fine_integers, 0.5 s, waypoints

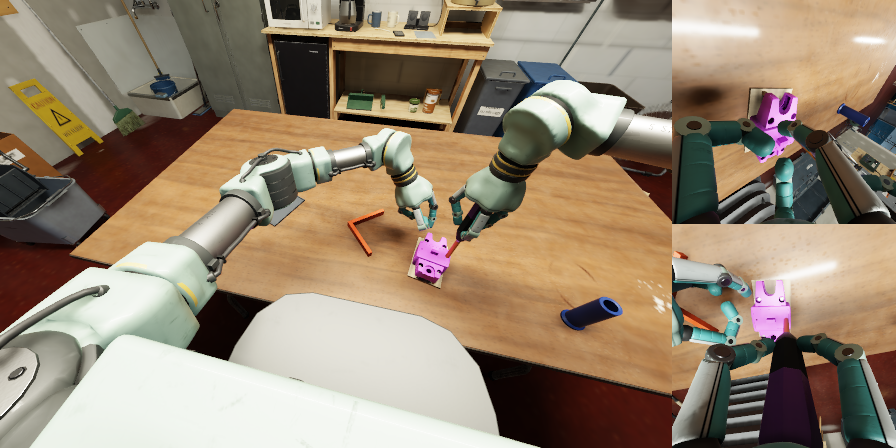R 460 -199 182, 0 0 -100, -70 -72 0, 28, tips 0 -20 145, 21 12 145, -18 11 145. L 533 -147 92, -16 -59 -80, 54 -73 43, 9, tips 0 0 146, 17 -10 108, -16 -9 109. Base. Camera 99 16 569, 62 14 -78, 22 -98 0
46029,-19871,18194,-29087,11766,-27,2781,0,-1979,14509,2129,1242,14497,-1813,1113,14469,53253,-14691,9178,24577,6606,-4301,919,0,6,14649,1657,-966,10805,-1611,-918,10853,0,0,0

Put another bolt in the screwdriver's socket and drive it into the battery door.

46018,-20106,16188,-29109,11773,81,1315,0,-1479,14409,1429,842,14297,-1213,713,14269,53364,-14728,9085,24581,6618,-4322,864,0,-5,14645,1665,-978,10797,-1537,-858,10839,-1,-7,1
